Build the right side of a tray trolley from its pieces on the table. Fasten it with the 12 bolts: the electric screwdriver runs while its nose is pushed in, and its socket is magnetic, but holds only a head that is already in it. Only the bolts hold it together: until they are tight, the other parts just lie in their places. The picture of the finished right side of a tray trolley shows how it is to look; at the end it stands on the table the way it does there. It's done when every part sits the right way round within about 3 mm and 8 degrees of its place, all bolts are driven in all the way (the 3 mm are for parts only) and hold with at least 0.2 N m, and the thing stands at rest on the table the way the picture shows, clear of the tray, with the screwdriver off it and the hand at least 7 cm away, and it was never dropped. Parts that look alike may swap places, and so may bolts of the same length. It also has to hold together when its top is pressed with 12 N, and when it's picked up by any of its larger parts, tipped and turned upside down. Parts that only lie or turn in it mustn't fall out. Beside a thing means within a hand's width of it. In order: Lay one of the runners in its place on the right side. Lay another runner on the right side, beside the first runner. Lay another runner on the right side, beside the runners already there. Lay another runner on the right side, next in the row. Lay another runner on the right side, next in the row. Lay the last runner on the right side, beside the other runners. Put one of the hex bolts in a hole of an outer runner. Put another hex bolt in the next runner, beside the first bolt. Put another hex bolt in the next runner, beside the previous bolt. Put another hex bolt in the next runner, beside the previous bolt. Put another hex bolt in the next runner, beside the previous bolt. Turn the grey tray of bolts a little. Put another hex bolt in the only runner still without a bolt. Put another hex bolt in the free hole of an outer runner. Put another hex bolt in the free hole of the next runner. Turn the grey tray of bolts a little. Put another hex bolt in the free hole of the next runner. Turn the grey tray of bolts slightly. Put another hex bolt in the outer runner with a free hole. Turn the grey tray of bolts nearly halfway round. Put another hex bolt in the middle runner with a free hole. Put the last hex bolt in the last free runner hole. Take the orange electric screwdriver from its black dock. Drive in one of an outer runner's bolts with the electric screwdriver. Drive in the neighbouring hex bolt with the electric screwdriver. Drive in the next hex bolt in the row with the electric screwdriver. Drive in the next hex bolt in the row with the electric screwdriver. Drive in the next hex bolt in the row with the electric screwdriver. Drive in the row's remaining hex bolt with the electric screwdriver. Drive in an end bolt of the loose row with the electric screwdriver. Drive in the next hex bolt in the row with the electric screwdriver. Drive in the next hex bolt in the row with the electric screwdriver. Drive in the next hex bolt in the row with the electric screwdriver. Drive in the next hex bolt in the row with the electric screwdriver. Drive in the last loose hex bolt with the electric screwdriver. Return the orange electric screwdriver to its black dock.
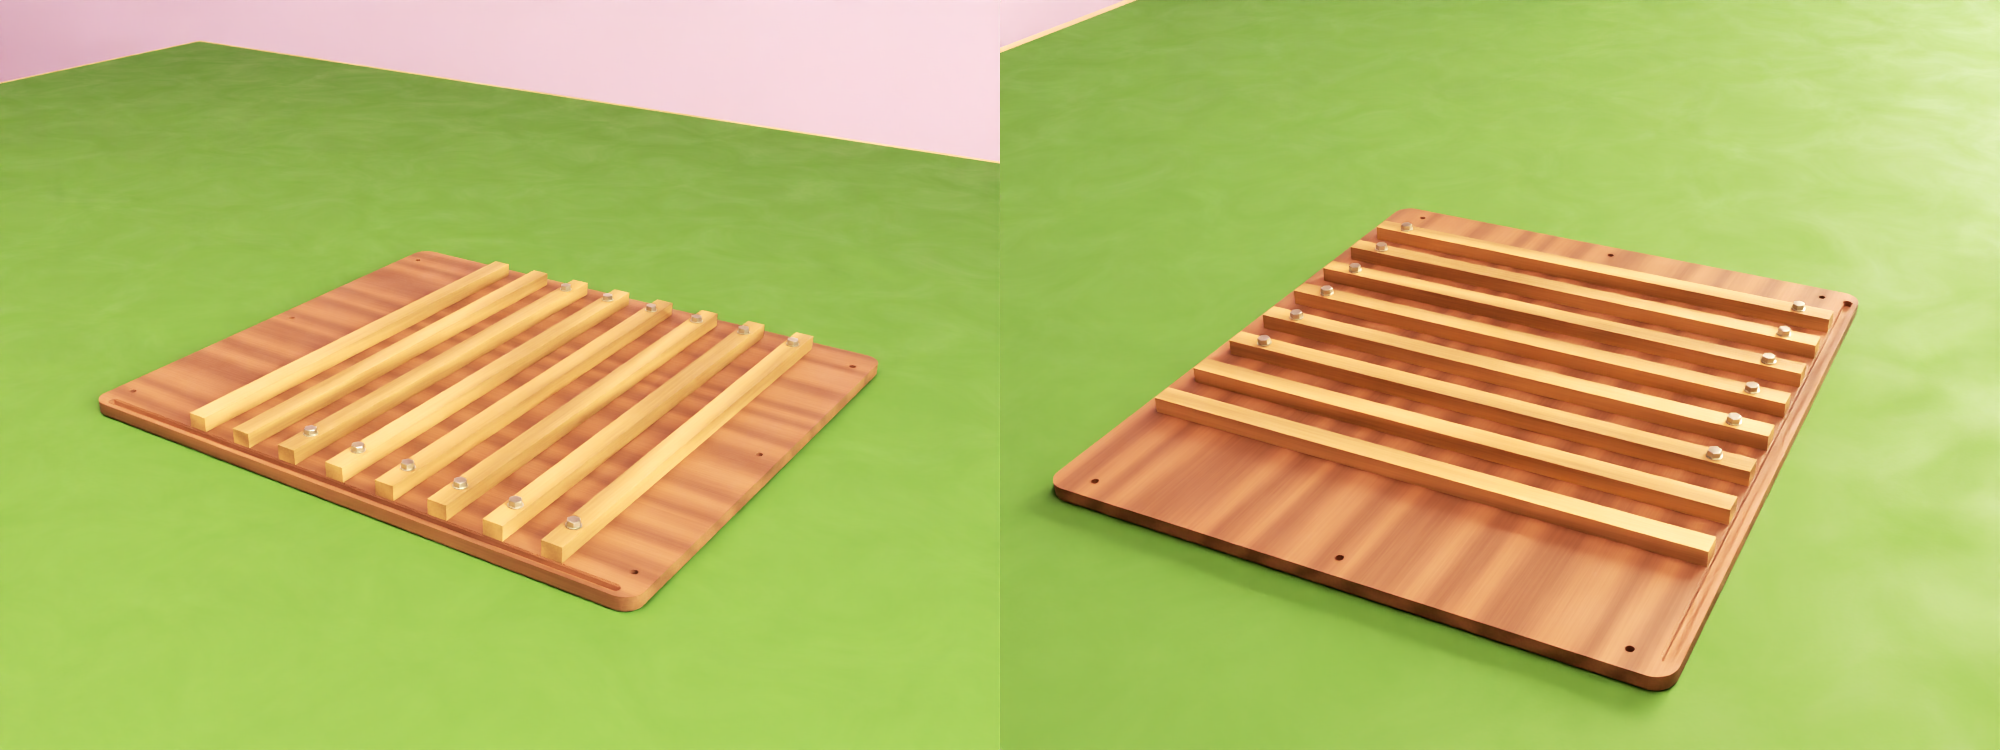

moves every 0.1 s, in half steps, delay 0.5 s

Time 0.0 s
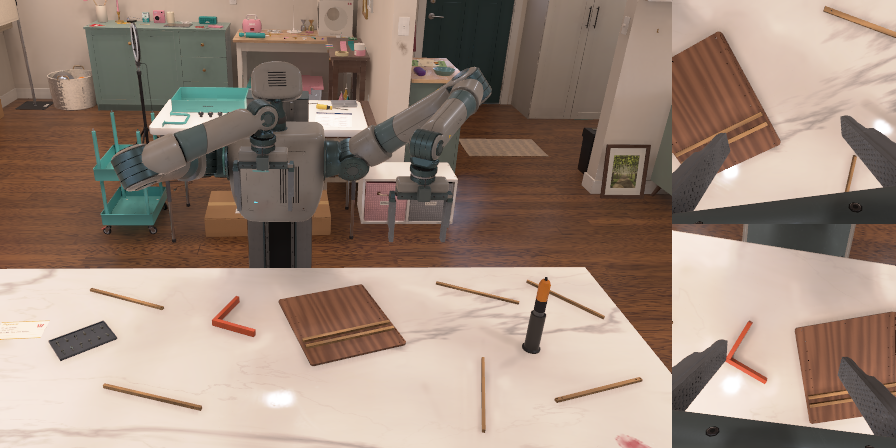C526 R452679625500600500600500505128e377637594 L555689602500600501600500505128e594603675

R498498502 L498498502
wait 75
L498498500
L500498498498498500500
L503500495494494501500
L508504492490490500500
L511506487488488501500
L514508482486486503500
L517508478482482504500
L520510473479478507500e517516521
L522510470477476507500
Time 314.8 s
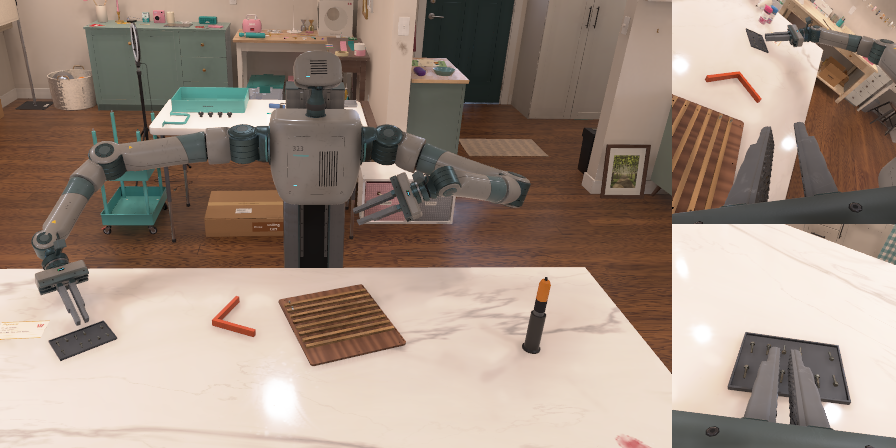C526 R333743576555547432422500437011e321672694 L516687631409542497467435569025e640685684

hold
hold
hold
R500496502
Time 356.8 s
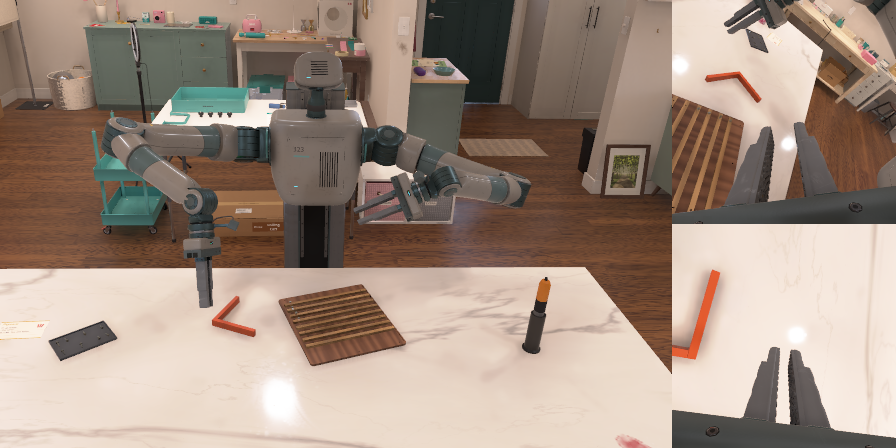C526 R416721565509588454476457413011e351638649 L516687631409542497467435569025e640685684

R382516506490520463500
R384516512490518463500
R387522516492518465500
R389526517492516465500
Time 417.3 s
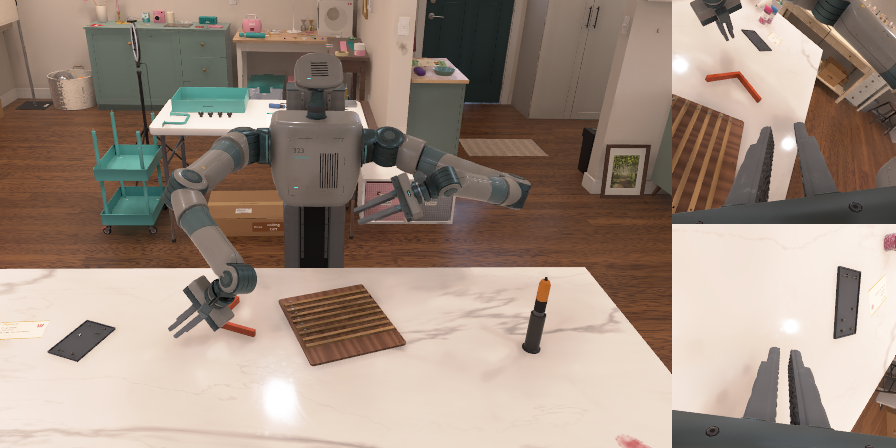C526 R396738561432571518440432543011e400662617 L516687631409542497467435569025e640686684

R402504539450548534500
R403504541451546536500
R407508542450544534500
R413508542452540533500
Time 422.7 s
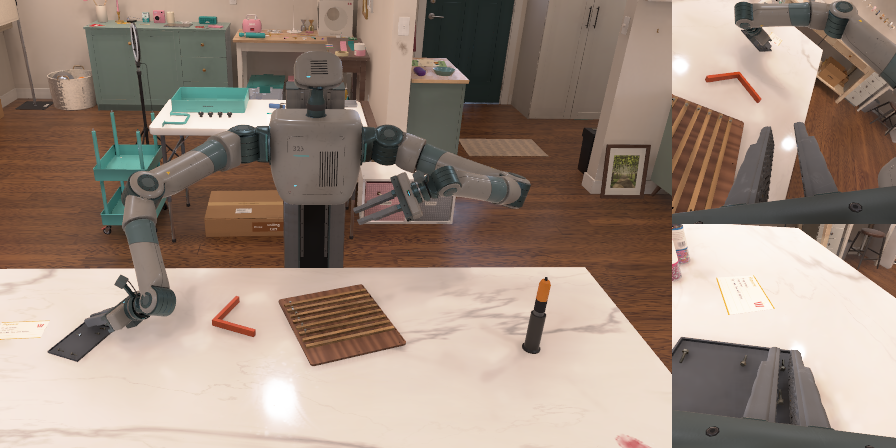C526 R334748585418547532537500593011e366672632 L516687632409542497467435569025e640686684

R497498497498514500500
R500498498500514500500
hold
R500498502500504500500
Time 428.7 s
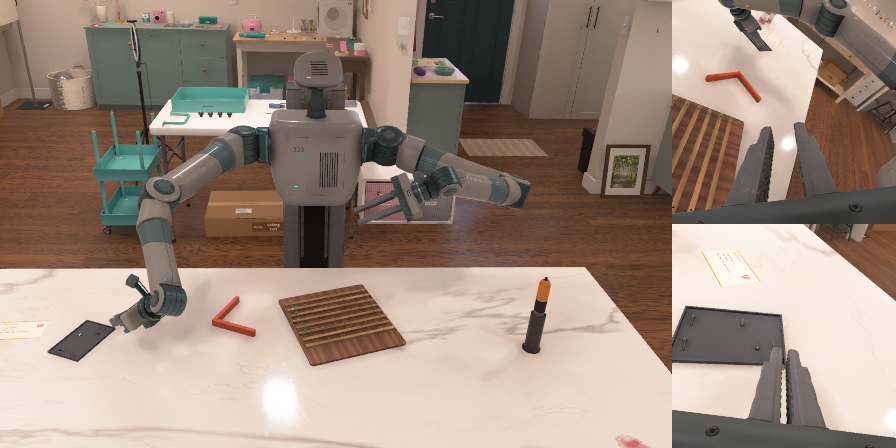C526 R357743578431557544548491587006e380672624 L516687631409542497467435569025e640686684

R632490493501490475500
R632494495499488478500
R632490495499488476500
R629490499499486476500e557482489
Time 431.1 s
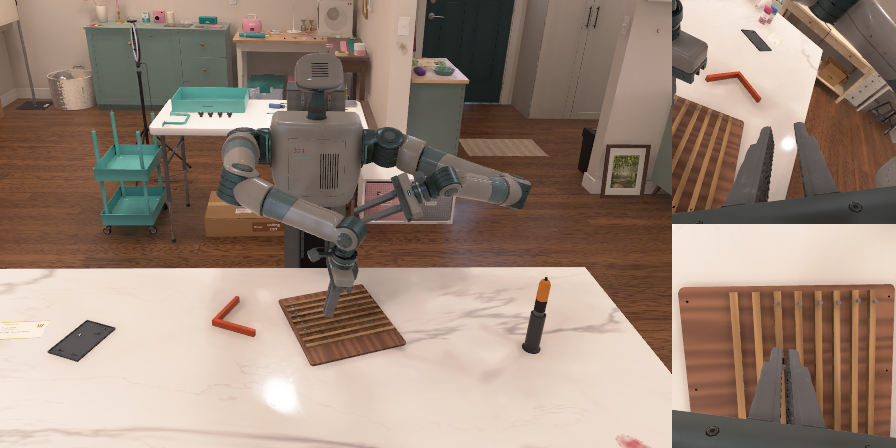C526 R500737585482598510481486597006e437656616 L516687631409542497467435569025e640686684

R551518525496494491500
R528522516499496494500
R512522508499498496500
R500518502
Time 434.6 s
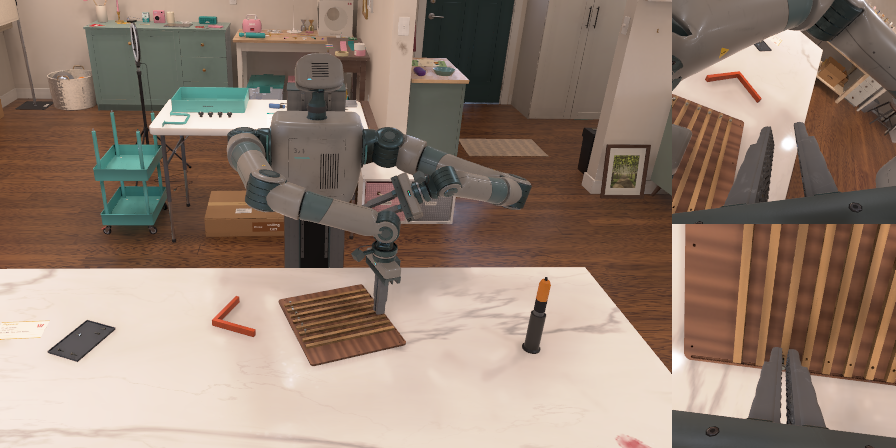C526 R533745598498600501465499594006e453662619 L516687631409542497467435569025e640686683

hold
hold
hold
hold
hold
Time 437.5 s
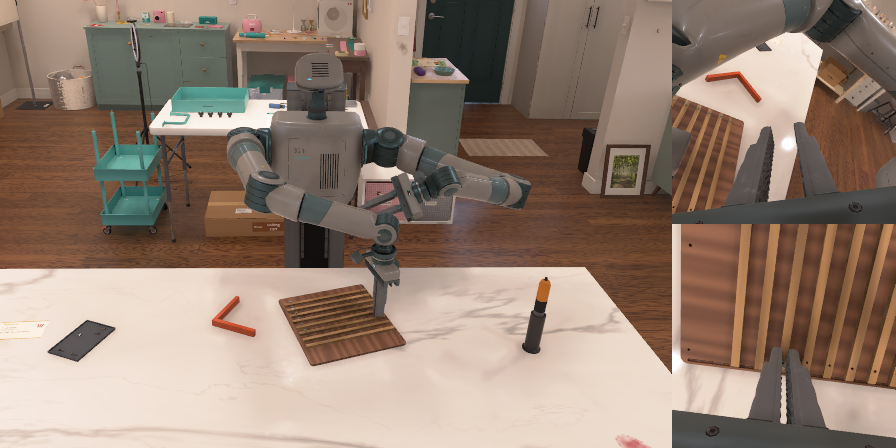C526 R533747598499600501465499594006e453663618 L516687631409542497467435569025e640686683

R496500501514500472500
hold
hold
R498498500500500498500
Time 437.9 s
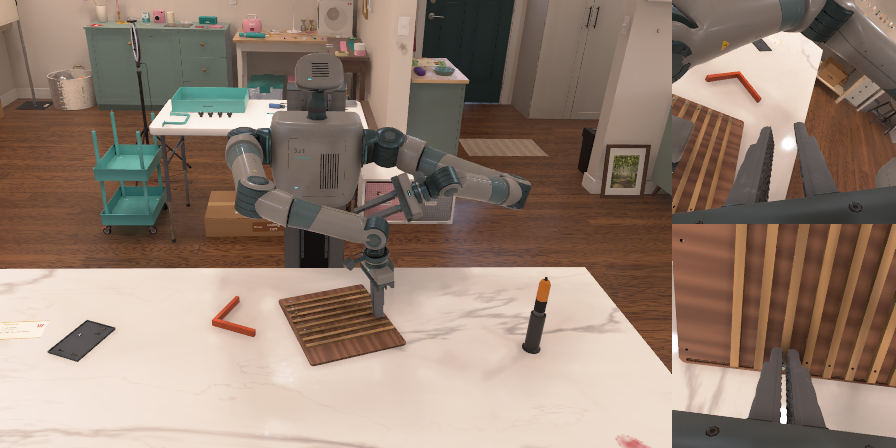C526 R533748598511599507464498593006e444667616 L516687631409542497467435569025e640686683

hold
hold
R498498500500500500500
hold
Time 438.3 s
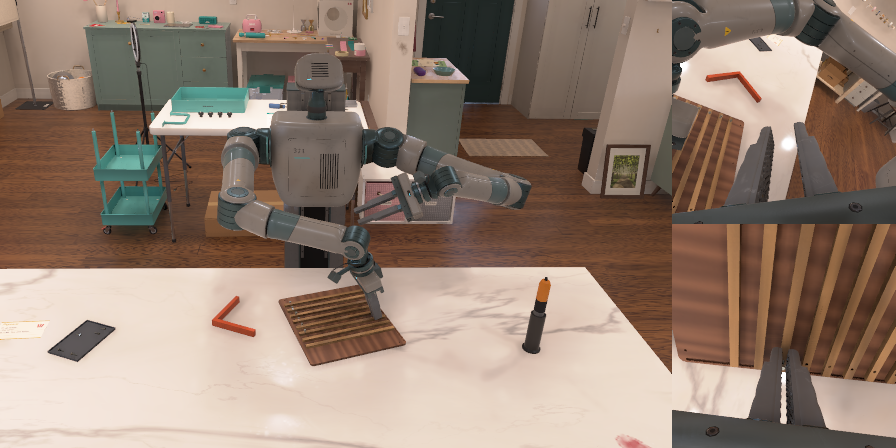C526 R532748598528595516464496593006e433674615 L516687631409542497467435569025e640686684

hold
hold
hold
hold
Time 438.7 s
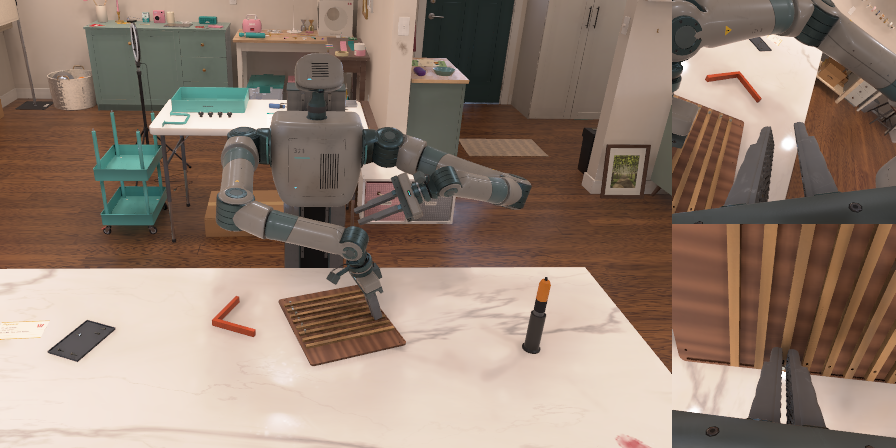C526 R532748598529594515464496593006e432674615 L516687631409542497467435569025e640686684

hold
hold
hold
hold
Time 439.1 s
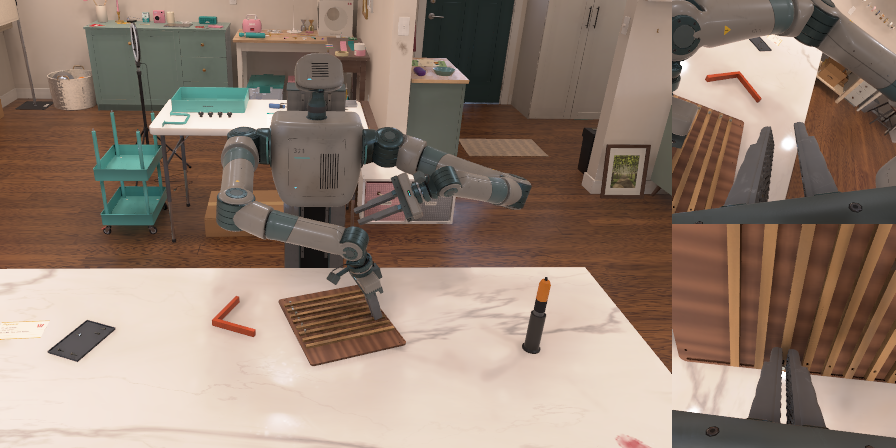C526 R532748598529594516464496593006e433674615 L516687631409542497467435569025e640686684

hold
hold
hold
hold
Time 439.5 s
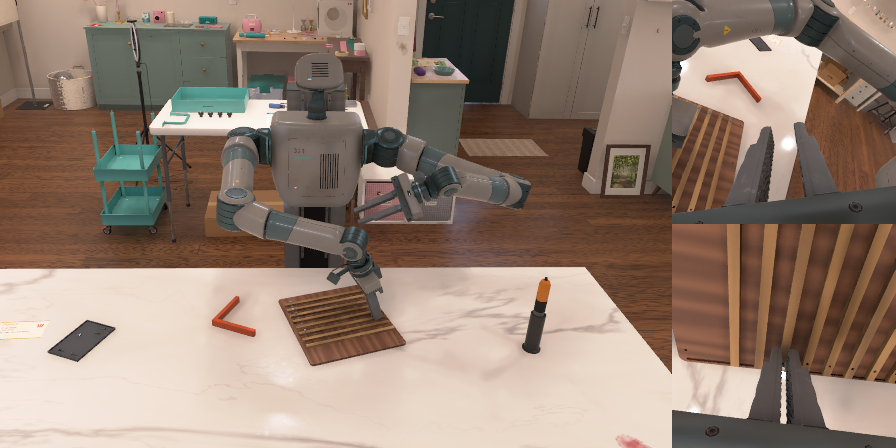C526 R532748598529594516464496593006e433674615 L516687631409542497467435569025e640686684

hold
hold
hold
hold
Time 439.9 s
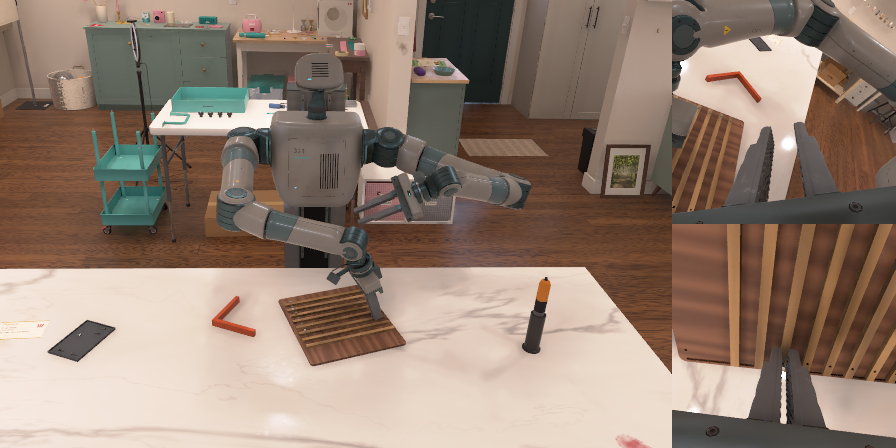C526 R532748598529594516464496593006e433674615 L516687631409542497467435569025e640686684

hold
hold
hold
hold
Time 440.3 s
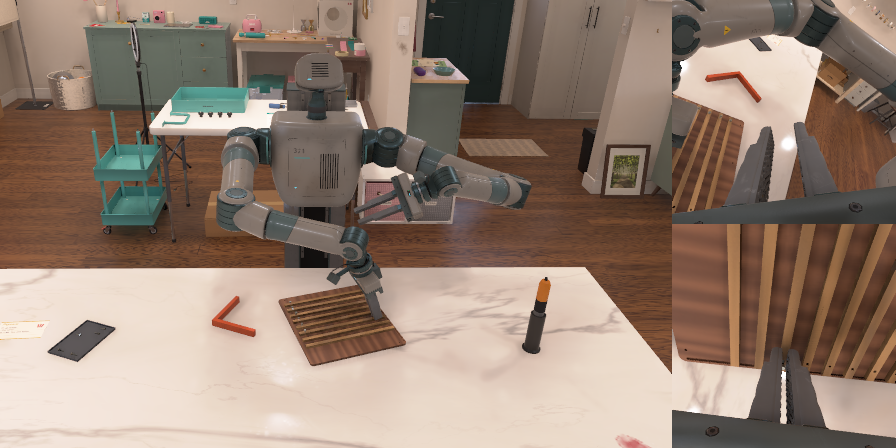C526 R532748598529594516464496593006e433674615 L516687631409542497467435569025e640686684

hold
hold
hold
hold
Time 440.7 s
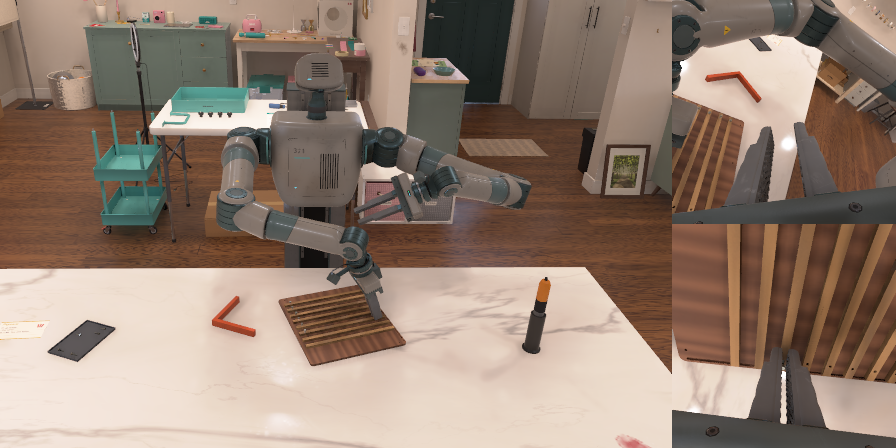C526 R532748598529594516464496593006e433674615 L516687631409542497467435569025e640686684

R497498503500500500514
R497498503500500500507
hold
hold
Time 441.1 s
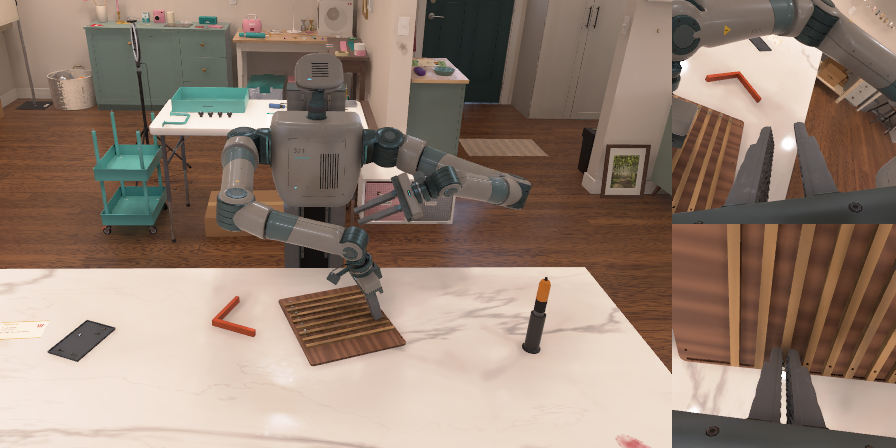C526 R532748598529594516464496593006e433674615 L516687631409542497467435569025e640686684

R498496502
R498492502
R496484501
R492474500500500502500
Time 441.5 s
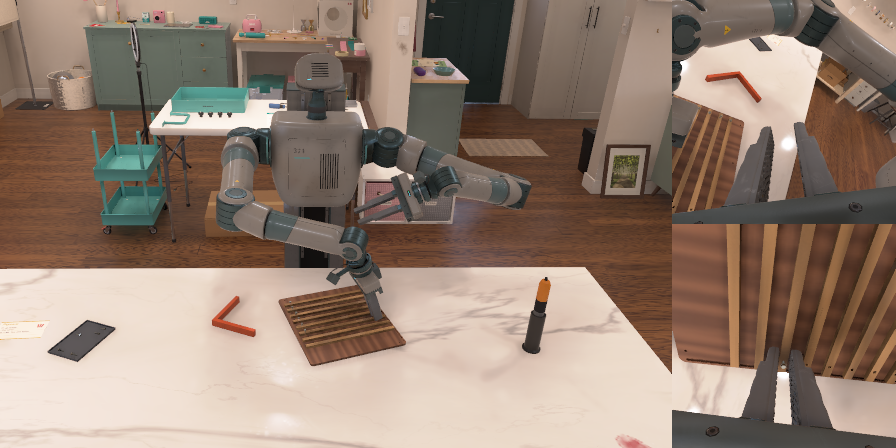C526 R532748598529594516464495593013e432674615 L516687631409542497467435569025e640686684

R479466499501502504500
R460464495502504508500
R435468492505506513503
R409474490508508519500
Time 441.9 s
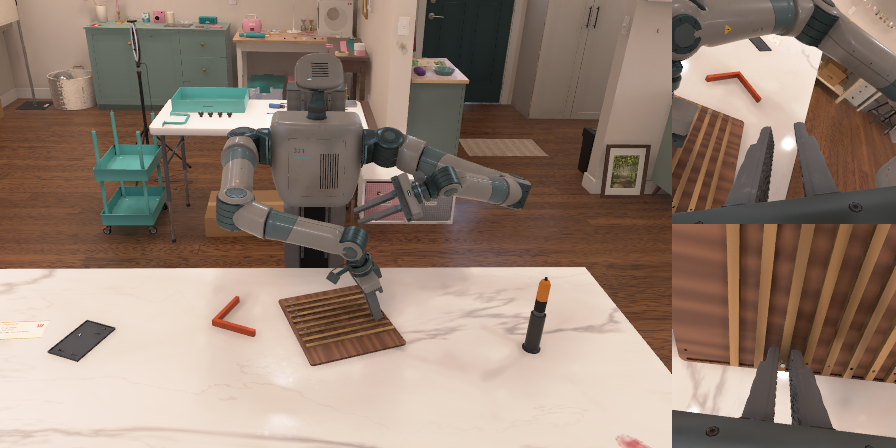C526 R532748598529594516464495593013e432674615 L516687631409542497467435569025e640686684

R388480486509510523495
R376488485510510526500
R367494483509510529500
R365494484509512531500
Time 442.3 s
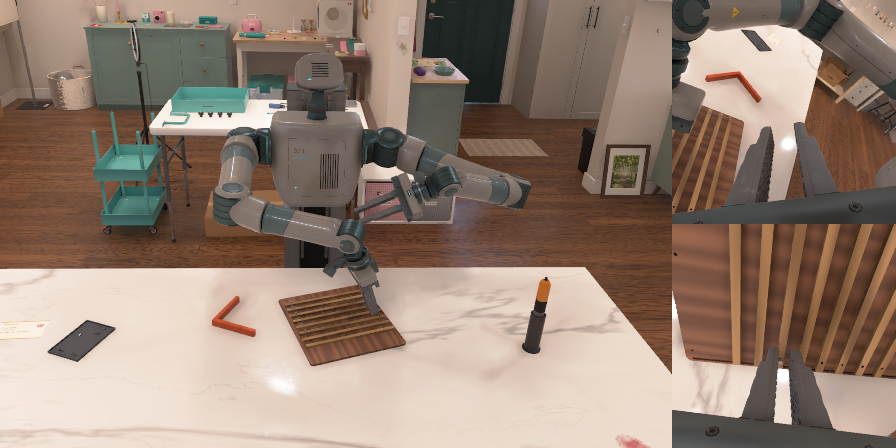C526 R527742597526595516466494594013e430670615 L516687631409542497468435569025e640686684

R363496484509512531500
R365494484509512529500
R363496482507510529500
R363494482505510530500
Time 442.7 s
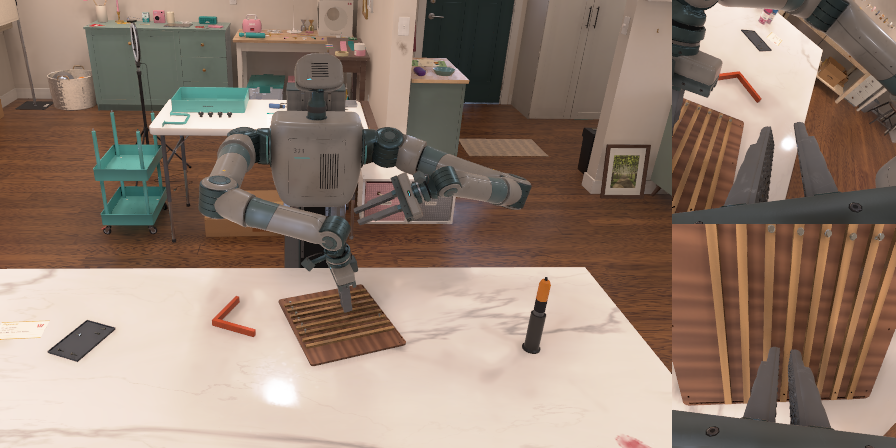C526 R507739594514597520473484595011e422665615 L516687631409542497467435569025e640686684

R365494482505512532500
R366494481505512532500
R367498483503512532500
R367498483503510532500
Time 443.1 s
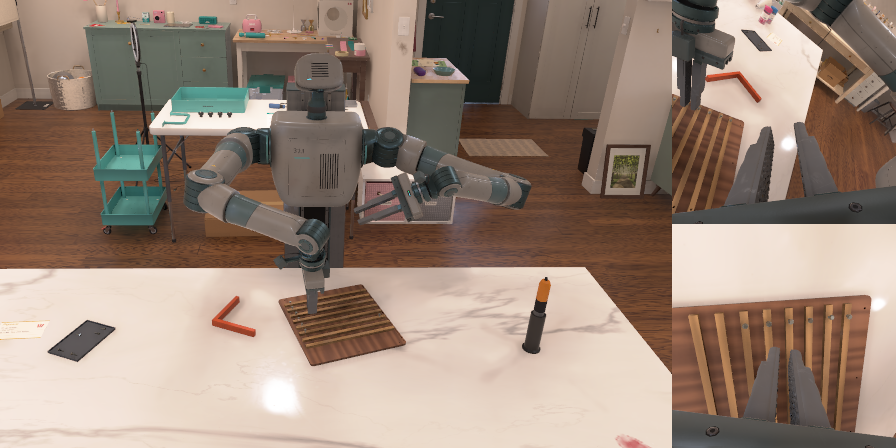C526 R483739591498597525484475596011e412661615 L516687631409542497467435569025e640686684

R367496483501510531500
R367496485501510531500
R367496485499510531500
R363498484499510533500
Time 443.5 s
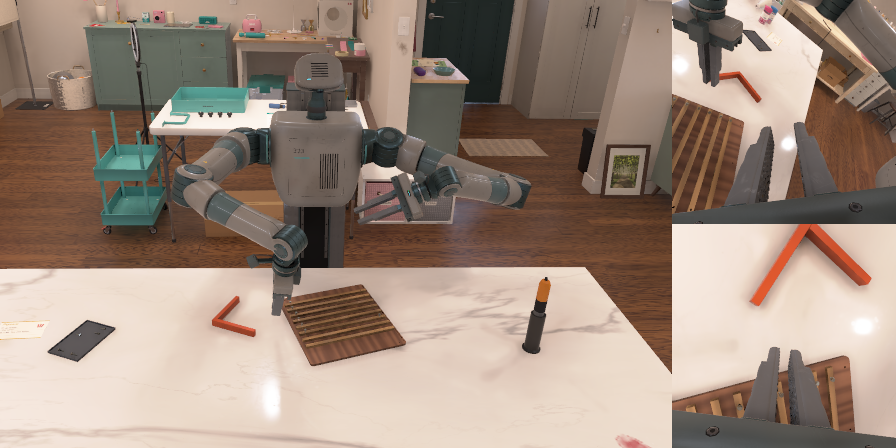C526 R459738587482594529496470595011e404659617 L516687631409542497467435569025e640686684

R363498482499508533500
R365502482499508531500e484502504
R366502481497508531500
R365504482497508531500
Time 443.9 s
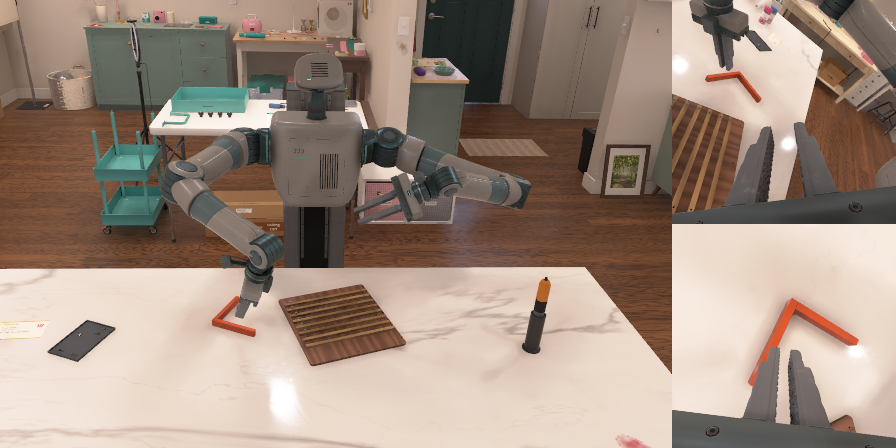C526 R434738583466589531508470595011e398657618 L516687631409542497467435569025e640686684

R363504484497508531500
R363504484495506532500
R367504483495506532500
R369504483493506532500
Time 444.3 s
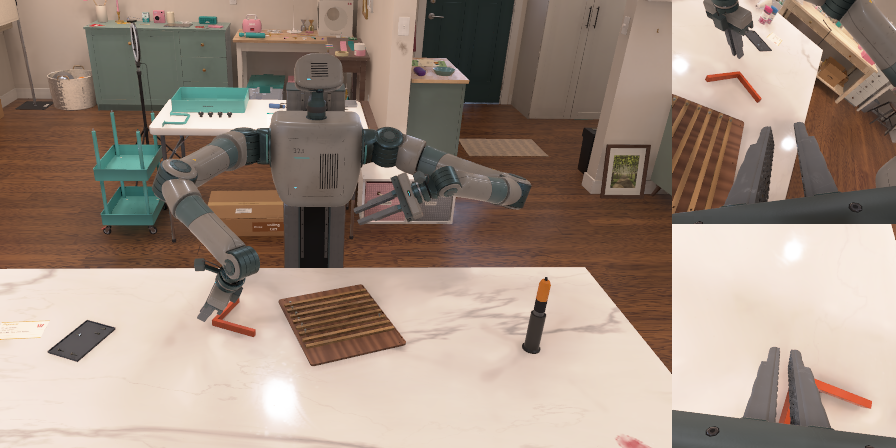C526 R410738579451581533520473594011e392657620 L516687631409542497467435569025e640686684

R369504483493504532500
R369504483493504532500
R373504482493502530500
R383506481492502528500
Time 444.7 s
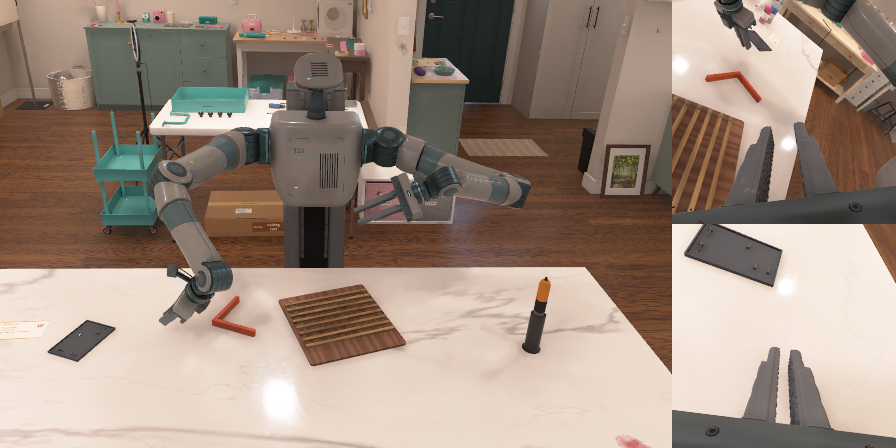C526 R385739576438571535529480593011e388658621 L516687631409542497467435569025e640686684

R402510483493500524500
R427516488494500520500
R451520493497500513500e512550497
R472522496498498509500
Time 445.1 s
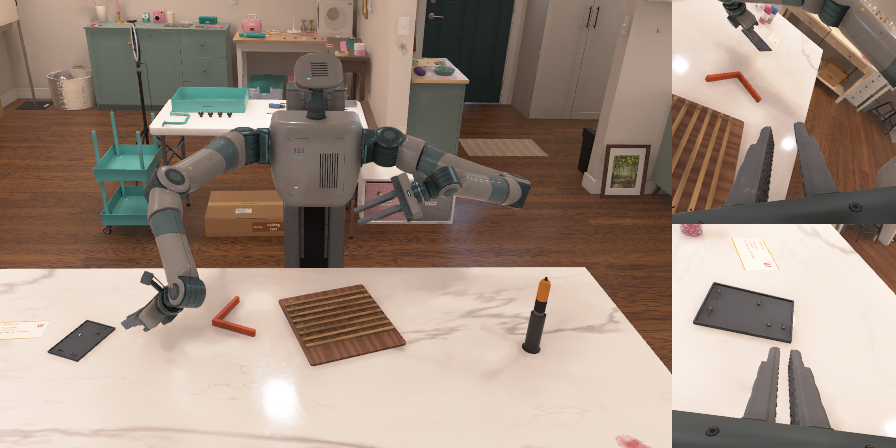C526 R361740572427558535536490593011e386663622 L516687631409542497467435569025e640686684

R485520499
R494514501
R498508502
hold
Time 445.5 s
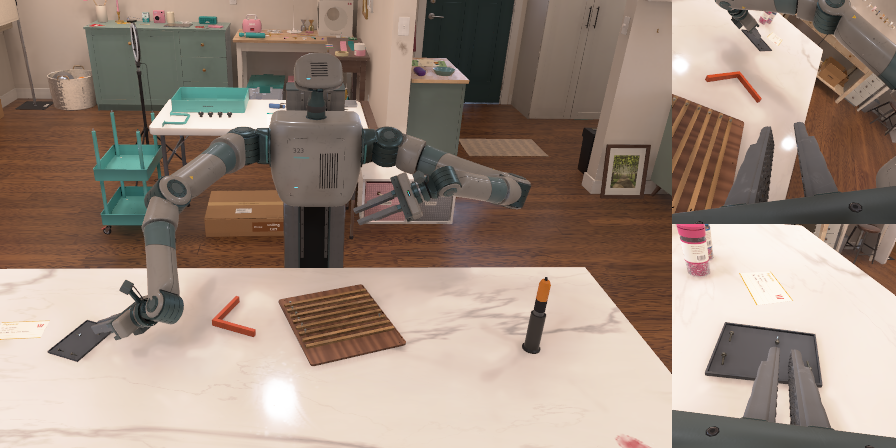C526 R344742569420549535539498592011e386670622 L516687631409542497467435569025e640686684

R500500502
hold
hold
hold
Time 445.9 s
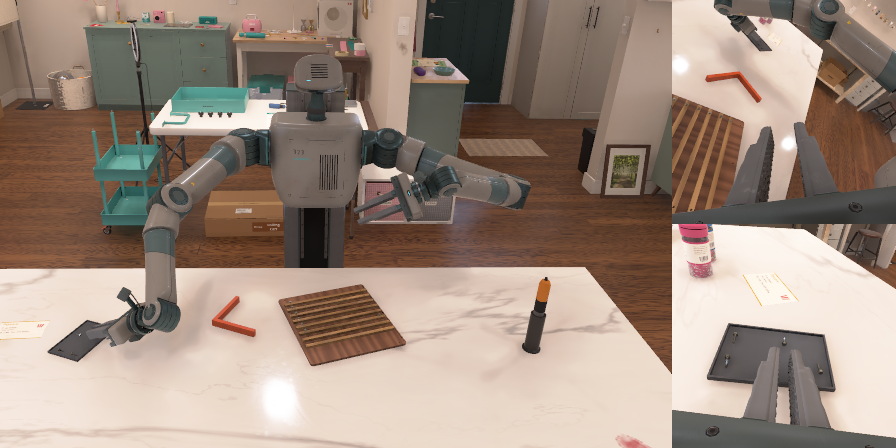C526 R342746569418547534538500592011e387675621 L516687631409542497467435569025e640686684

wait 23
R499498504
R489500507500502500500
R476500512
R461502519500504500500e474516512
R450502524498504498500 Le497502497
R450504522498504498500e473516514
R457502518498504500500 Le498494500
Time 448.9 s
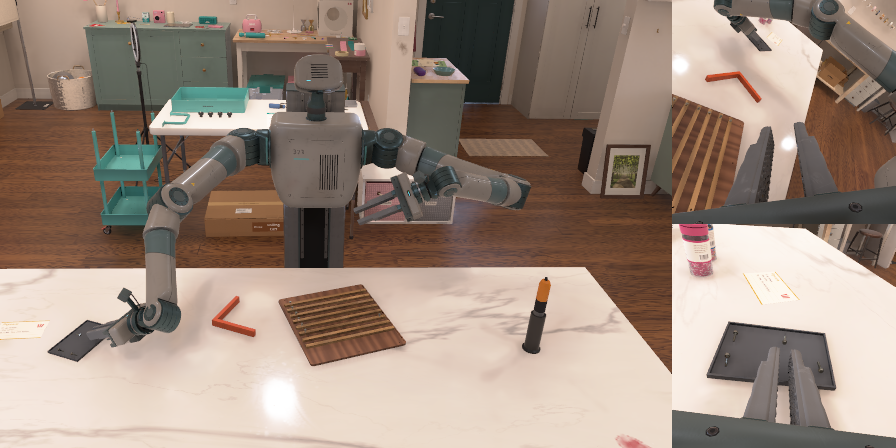C526 R342746569418547534538500592011e387676621 L516687631409542497467435569025e640687684

R471512517
R486514509
R495508503500500500500
R497506505
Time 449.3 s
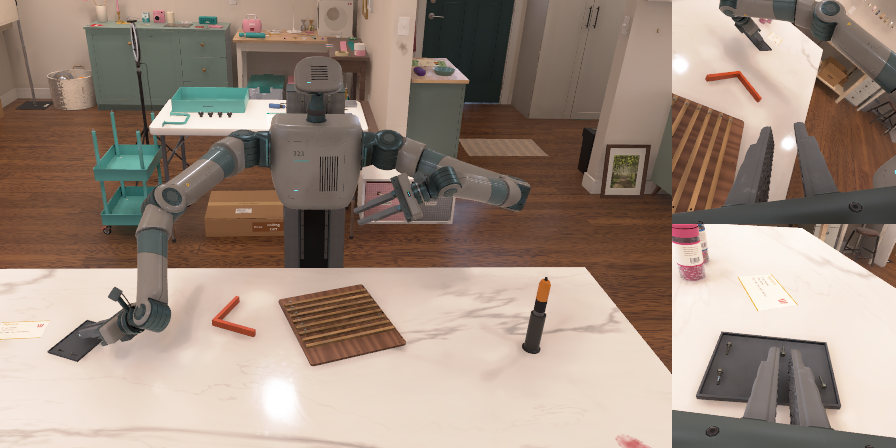C526 R334747572419547536540500592011e382677623 L516687631409542497467435569025e640688683

hold
hold
R498502502500500500489
hold
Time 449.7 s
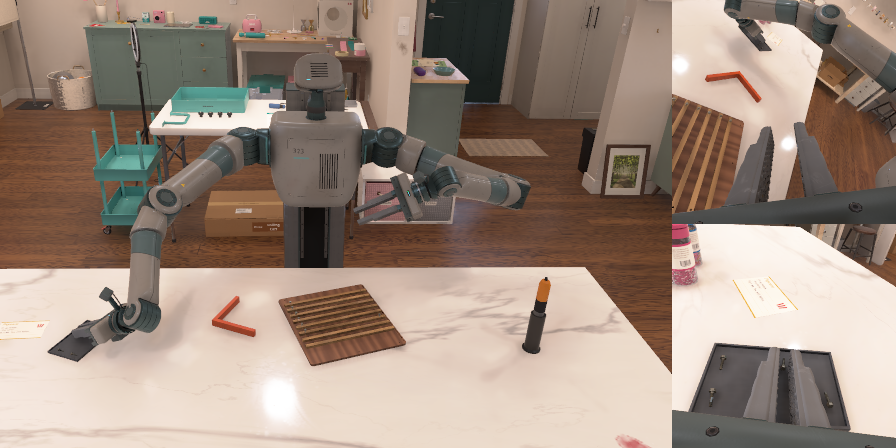C526 R330749574420547537542500591011e379679625 L516687631409542497467435569025e640687684

hold
hold
hold
hold
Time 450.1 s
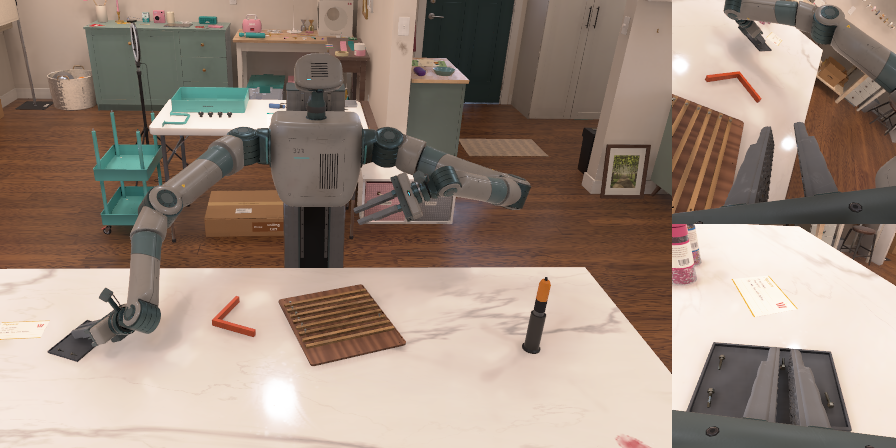C526 R329750574420547537542500591011e379680625 L516687631409542497467435569025e640687684

hold
hold
hold
hold
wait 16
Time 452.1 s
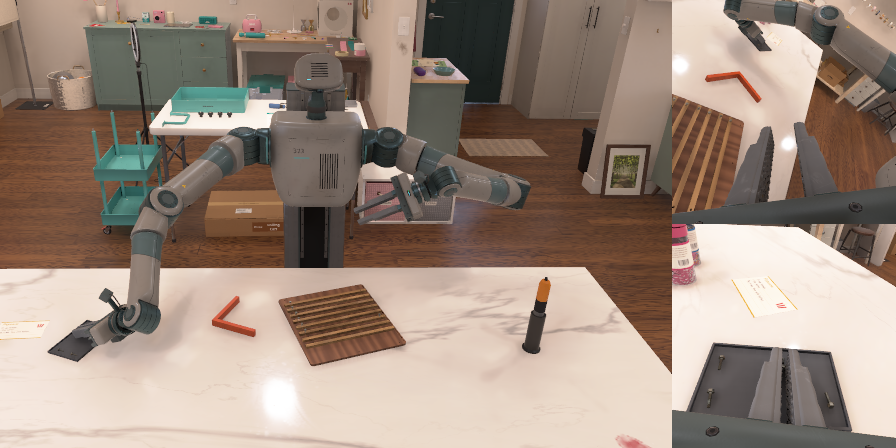C526 R329750574420546537542500591006e379680625 L516687631409542497467435569025e640687684

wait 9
R500498502
R500492502
R508484500500498498500
R520476499501498496500
R542472497500498492500
R566470491501498487500
R591474487503496485500
R614480486504494483500e537472481
R626486488503494479500 Le499502496
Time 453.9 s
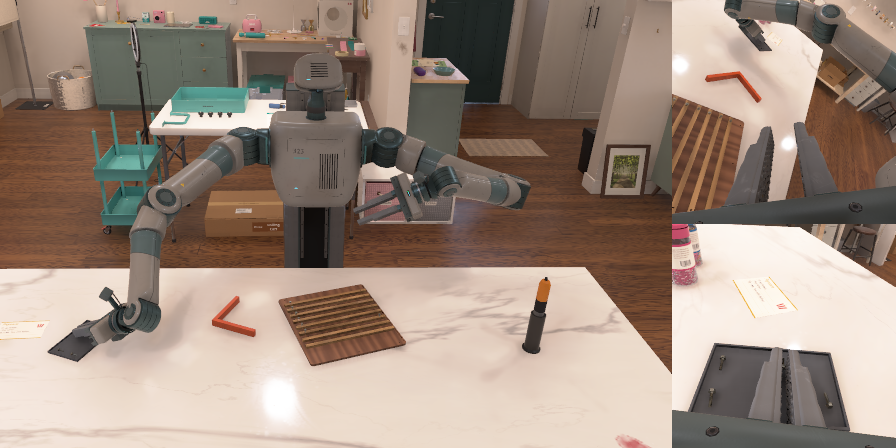C526 R330748574420547536541500591006e378679625 L516687631409542497467435569025e640687684

R630488487503494477500
R631488489503494477500
R631494491501492477500
R632492493501490477500
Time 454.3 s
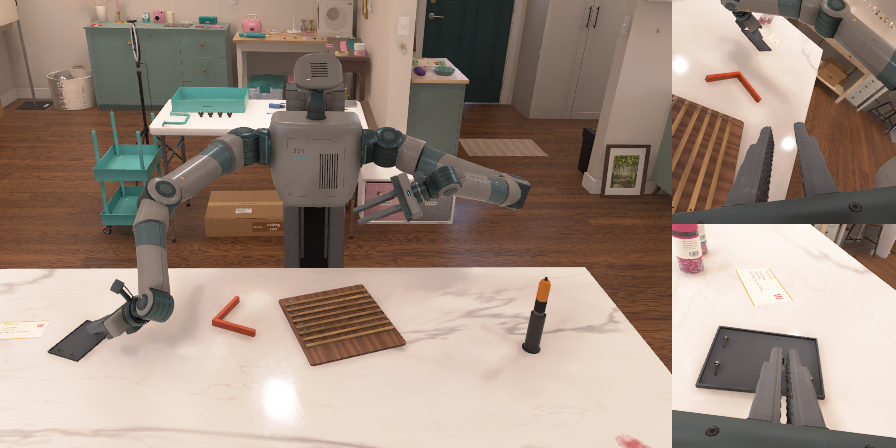C526 R343744572423553535539496592006e379673625 L516687631409542497467435569025e640687684

R633490497503490477500
R633490500503490477500
R633490500501492477500e554486484
R631492501501490477500e558480485 Le497504497
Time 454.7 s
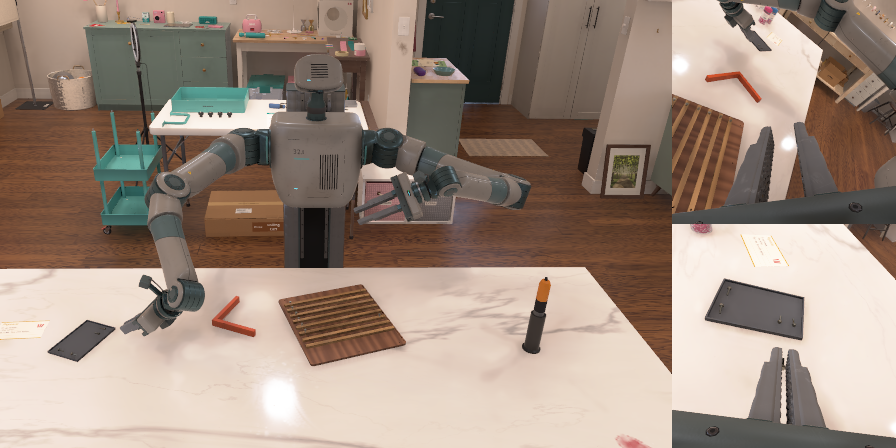C526 R367742569429562532533489594006e386667621 L516687631409542497467435569025e640686684

R631492501501490477500
R630494505501490477500
R631492509499490478500
R629494516499488478500
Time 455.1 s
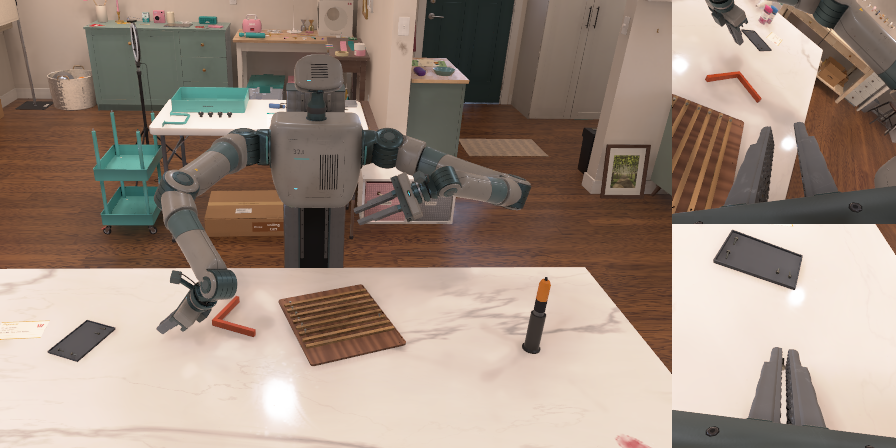C526 R391740568436572529525484595006e393665619 L516687631409542497467435569025e640686684

R630492520499488478500e550480493
R629492524499488478500e554474494 Le499502496
R630494524499488478500
R632500530499488478500
